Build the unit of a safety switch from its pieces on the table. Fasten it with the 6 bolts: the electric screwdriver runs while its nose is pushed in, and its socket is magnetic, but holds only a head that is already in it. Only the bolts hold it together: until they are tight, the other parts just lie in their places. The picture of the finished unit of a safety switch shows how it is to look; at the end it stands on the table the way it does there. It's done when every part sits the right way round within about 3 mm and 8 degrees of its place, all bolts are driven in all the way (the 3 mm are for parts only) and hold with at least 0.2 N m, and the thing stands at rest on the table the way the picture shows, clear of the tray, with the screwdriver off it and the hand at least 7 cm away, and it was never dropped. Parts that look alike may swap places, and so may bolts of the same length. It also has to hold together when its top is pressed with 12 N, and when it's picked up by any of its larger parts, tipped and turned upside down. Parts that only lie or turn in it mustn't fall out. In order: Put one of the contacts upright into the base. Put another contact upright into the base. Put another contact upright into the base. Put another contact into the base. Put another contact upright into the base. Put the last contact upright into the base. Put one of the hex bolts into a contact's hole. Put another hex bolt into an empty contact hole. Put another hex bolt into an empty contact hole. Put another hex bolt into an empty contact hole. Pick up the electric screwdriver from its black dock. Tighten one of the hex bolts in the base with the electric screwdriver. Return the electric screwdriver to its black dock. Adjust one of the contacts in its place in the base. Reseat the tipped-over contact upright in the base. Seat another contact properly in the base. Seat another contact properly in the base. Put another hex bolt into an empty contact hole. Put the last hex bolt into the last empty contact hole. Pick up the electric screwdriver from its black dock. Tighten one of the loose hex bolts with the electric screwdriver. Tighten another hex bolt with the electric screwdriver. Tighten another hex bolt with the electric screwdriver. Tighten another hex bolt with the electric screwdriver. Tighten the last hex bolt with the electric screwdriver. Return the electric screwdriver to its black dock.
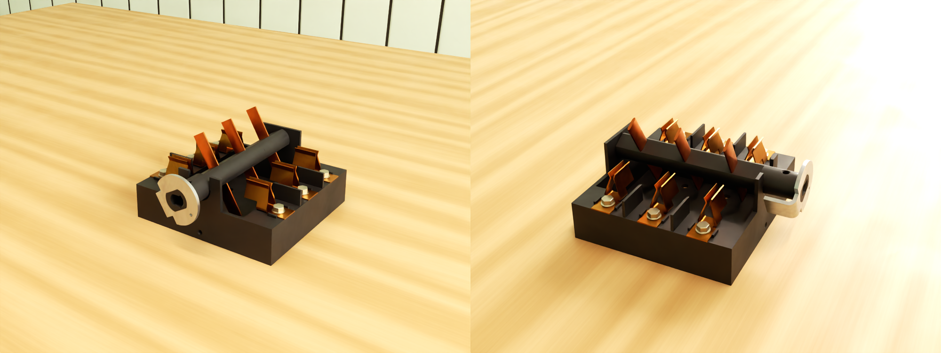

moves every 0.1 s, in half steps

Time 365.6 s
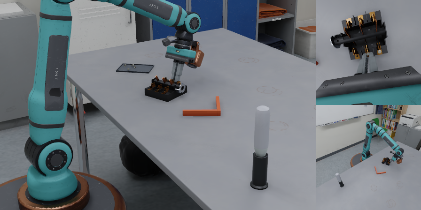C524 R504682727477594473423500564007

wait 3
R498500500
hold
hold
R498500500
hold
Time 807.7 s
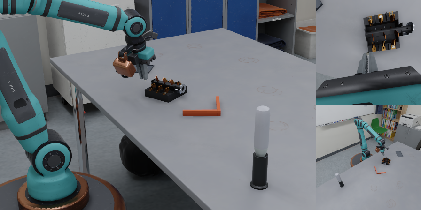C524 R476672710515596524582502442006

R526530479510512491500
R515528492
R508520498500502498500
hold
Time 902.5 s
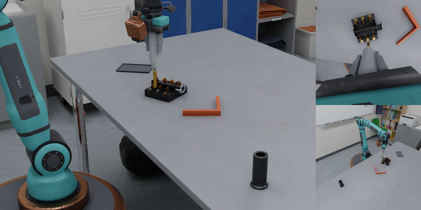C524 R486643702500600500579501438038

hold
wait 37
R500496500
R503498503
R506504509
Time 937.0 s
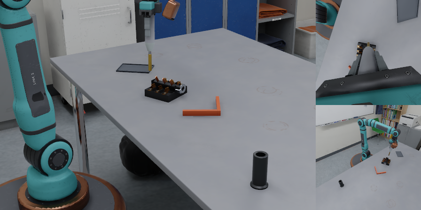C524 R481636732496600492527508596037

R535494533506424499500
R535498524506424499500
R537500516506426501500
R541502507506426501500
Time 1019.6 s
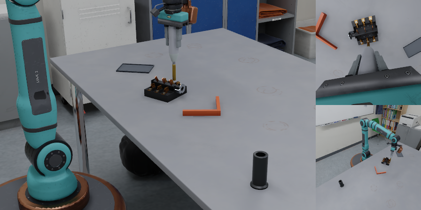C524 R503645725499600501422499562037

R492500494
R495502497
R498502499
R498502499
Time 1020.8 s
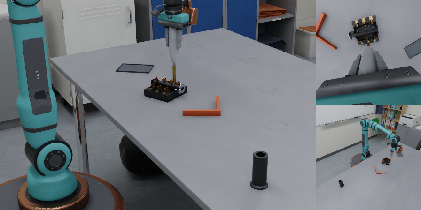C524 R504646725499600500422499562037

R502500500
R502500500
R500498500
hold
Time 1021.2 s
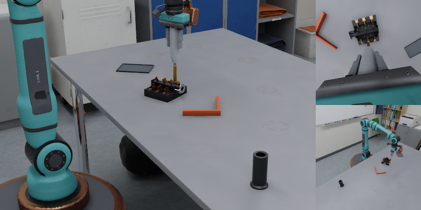C524 R505646725499600500422499562037

R498494500
R498492500
R499488502
R501484506
R504484509
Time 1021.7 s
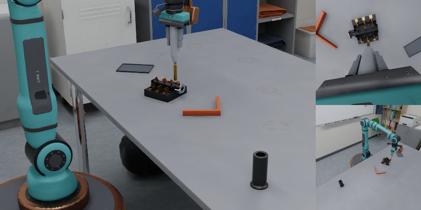C524 R505645726499600501422499562037

R507486513
R504490509
R501492506
hold
hold
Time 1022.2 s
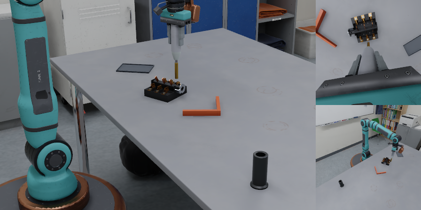C524 R506644728499600501422499562037

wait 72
R495494497
R492496494
R489498488
R486500483
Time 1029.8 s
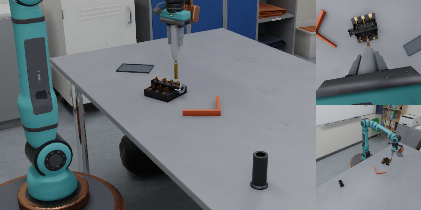C524 R505645727499600501422499562037

R483500481
R486500485
R490500492
R495500497
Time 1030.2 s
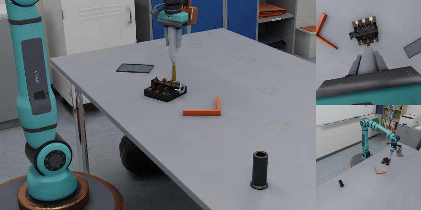C524 R504645724499600501422499562037

R498500499
R498500499
R498502499
R498502499
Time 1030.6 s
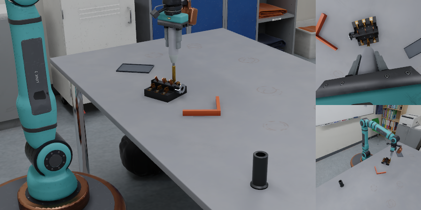C524 R503646724499600501422499562037

R498504499
R498506500
R498506500
R500506500
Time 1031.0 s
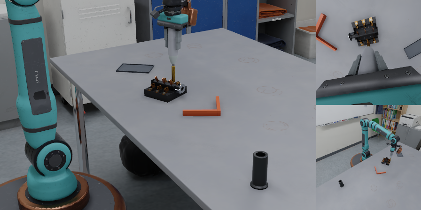C524 R503647724498600500422499562037

hold
hold
R500502498
R498498499
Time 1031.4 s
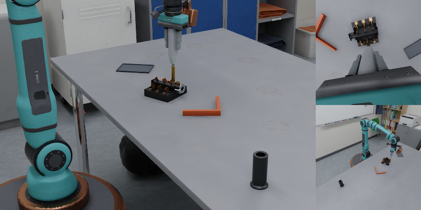C524 R503647724498600500422498562037

hold
R498498500
R500500500
hold
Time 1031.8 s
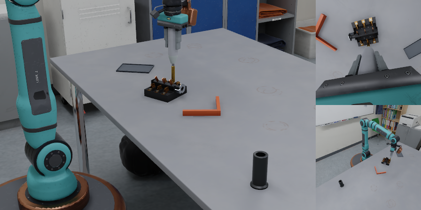C524 R503647724498600500422499562037

hold
hold
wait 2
R498498499
R498496499
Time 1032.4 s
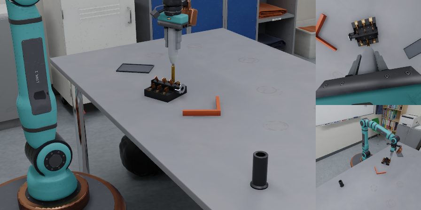C524 R503647724498600500422498562037

hold
R502498500
hold
R504498499
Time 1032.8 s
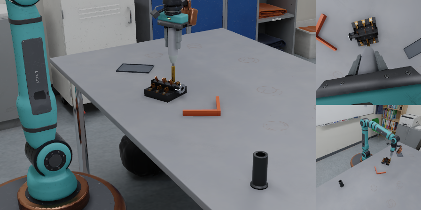C524 R503646724498600500422498562037

R502496500
R501494498
R500492498
hold
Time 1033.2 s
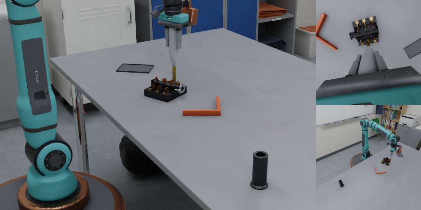C524 R504646724499600500422499562037

R498492499
hold
hold
hold
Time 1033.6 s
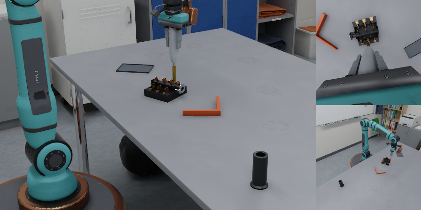C524 R504646724499600501422499562037

hold
hold
hold
R496490501
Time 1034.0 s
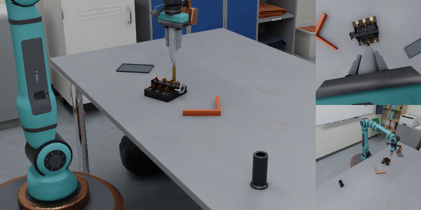C524 R504646724499600501422499562037

R496488501
R496484499
R498484499
R498484499
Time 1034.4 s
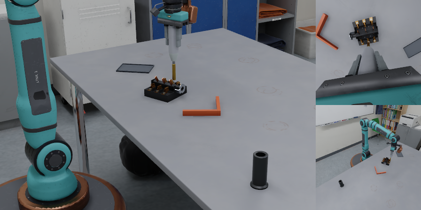C524 R504644724499600501422499562037

R498486500
R499490502
R504492507
R508494515
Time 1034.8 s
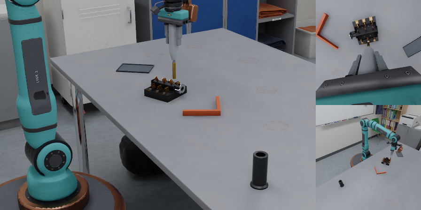C524 R504643725499600501422499562037

R511494518
R510494516
R506492509
R503494503
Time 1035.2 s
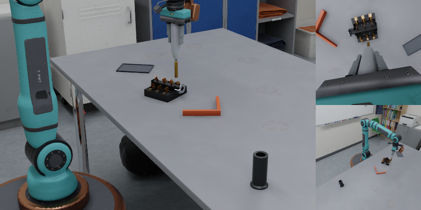C524 R506643728499600500422499562037

hold
hold
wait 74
R495496497
R492498494
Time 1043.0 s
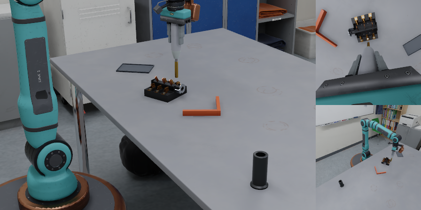C524 R506643727499600501422499562037

R487500489
R484504483
R481506482
R484504485
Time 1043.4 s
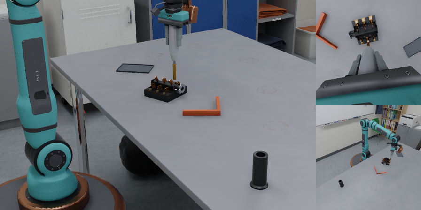C524 R504645725499600501422499562037

R489502490
R495500495
R497502497
R498502499
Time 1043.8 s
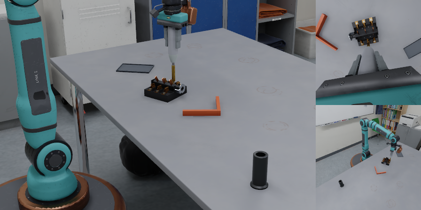C524 R503646724499600501422499562037

R498502499
R498502499
R498502499
R498506500
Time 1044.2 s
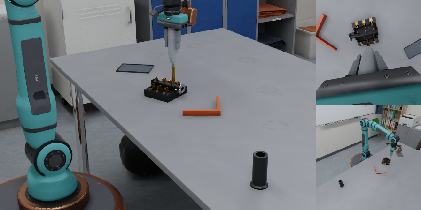C524 R503647724499600501422499562037

hold
R500506500
hold
hold
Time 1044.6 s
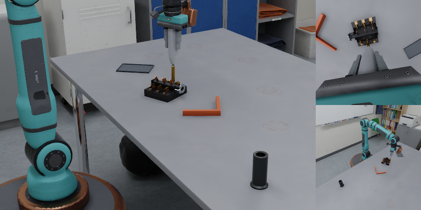C524 R503647724499600501422498562037

hold
R498500499
R498498499
hold
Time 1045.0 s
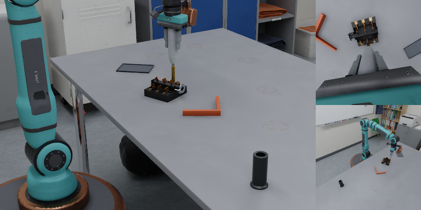C524 R503647724499600501422499562037

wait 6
R498498500
hold
R500498498
R501498496
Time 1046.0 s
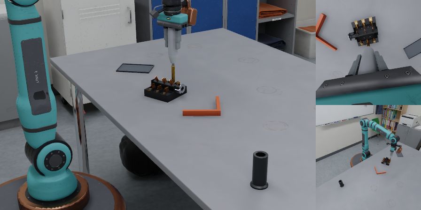C524 R503647724499600501422499562037

hold
R501496496
R499494496
R499492496
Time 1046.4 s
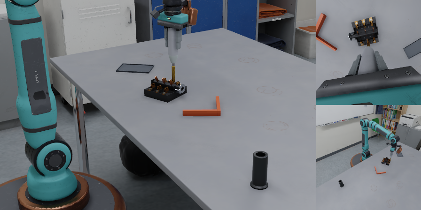C524 R503646724499600501422498562037

R498490499
hold
hold
R496494499
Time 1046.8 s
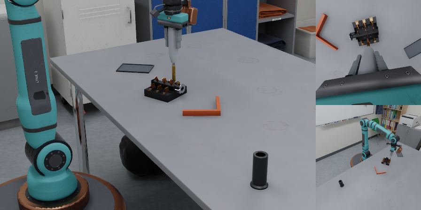C524 R503646724499600500422499562037

hold
hold
hold
hold
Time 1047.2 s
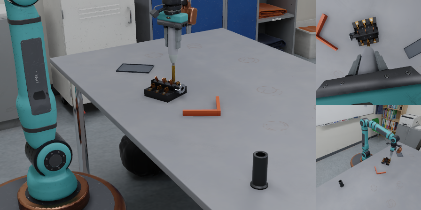C524 R503646724499600501422499562037

R498492500
R500490500
R500488500
R498486500
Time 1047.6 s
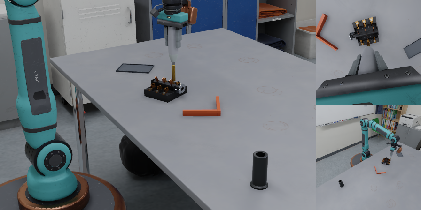C524 R503645724499600501422499562037

R498486499
R498484499
R500486500
R501488504
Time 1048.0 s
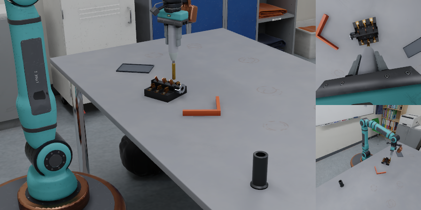C524 R503643724499600501422499562037

R504490509
R508488515
R511486518
R510486516
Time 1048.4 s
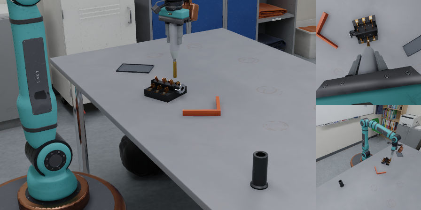C524 R505642726499600500422499562037

R507488511
R503490505
hold
hold
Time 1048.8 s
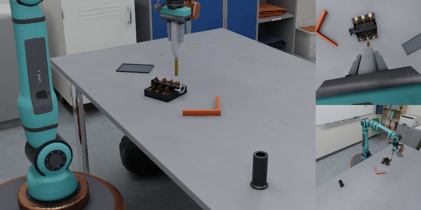C524 R506641728499600501422499562037

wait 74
R495498497
R495500495
R490506492
R485512487
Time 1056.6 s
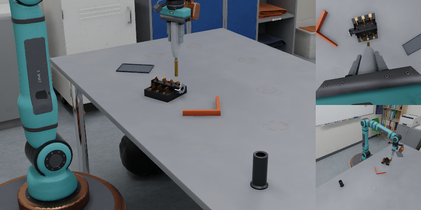C524 R506642727499600501422499562037

R482514484
R482512484
R486506487
R492502492
